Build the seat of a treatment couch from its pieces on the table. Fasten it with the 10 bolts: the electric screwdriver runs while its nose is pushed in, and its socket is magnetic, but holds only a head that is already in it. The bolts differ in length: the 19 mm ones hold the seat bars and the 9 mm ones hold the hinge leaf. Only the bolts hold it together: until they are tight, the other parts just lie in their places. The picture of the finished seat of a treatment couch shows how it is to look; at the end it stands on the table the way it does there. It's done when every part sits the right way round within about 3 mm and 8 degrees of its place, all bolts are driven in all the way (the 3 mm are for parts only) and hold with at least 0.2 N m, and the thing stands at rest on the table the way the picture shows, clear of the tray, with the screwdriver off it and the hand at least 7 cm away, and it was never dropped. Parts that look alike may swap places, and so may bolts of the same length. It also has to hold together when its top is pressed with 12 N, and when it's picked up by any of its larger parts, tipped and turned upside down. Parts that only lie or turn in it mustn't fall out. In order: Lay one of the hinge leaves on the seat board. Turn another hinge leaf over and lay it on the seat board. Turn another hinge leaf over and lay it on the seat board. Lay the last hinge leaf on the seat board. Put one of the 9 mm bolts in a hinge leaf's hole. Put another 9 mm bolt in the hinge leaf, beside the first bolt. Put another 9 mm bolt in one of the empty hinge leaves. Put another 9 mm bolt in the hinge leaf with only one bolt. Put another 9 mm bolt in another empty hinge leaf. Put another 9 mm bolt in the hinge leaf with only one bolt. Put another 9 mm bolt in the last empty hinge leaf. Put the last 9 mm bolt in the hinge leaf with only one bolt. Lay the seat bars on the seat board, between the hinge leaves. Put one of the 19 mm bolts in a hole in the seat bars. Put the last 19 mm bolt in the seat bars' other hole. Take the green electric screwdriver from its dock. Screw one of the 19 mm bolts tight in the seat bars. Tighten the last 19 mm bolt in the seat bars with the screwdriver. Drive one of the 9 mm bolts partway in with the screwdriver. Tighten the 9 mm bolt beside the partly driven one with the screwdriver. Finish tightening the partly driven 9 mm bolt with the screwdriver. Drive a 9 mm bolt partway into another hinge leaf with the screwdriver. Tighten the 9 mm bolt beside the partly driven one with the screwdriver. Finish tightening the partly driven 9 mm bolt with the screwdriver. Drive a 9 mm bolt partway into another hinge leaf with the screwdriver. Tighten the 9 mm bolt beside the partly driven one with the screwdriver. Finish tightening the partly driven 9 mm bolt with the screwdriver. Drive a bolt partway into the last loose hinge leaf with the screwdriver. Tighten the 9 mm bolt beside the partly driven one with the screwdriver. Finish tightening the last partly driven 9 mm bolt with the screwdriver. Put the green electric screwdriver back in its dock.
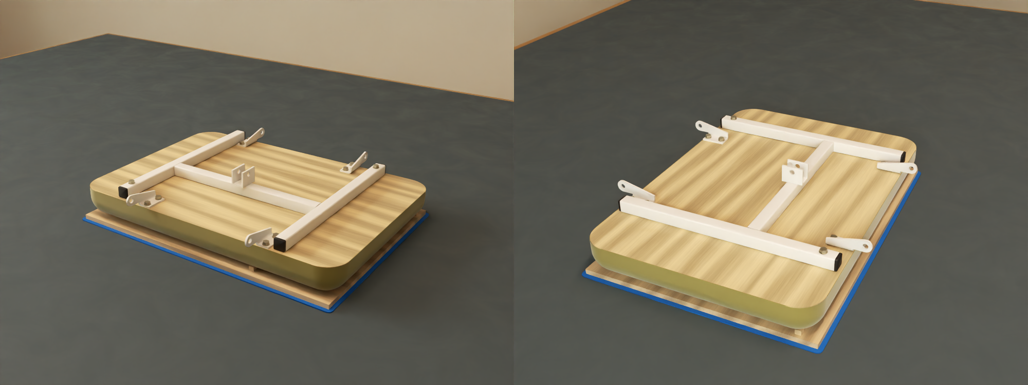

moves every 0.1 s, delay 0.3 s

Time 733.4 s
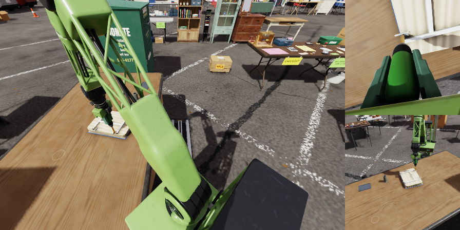C545 R398659394498600499520501598033e440496355

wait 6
R500500500
R500498500
hold
hold
hold
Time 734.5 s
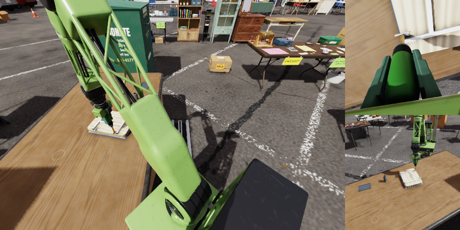C545 R398659394498600499520501598033e440496355

R500500500
R500501500
hold
hold
hold
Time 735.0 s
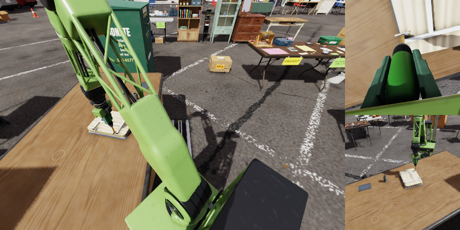C545 R398659394499600499520501598033e440496355

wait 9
R500498500
hold
hold
R501499500
R501500500
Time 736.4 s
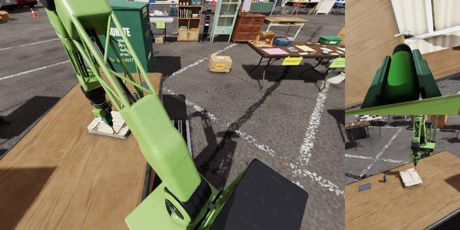C545 R398659394499600499520501598033e441495354

R500501500
hold
R500501500
hold
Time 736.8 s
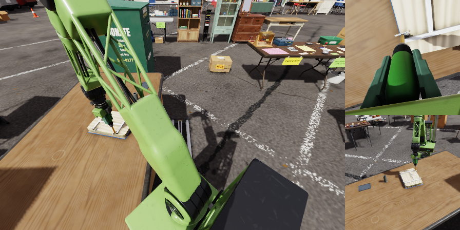C545 R398659394499600499520501598033e440496355

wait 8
R500500500
R500499500
hold
R499499500
R499500500
hold
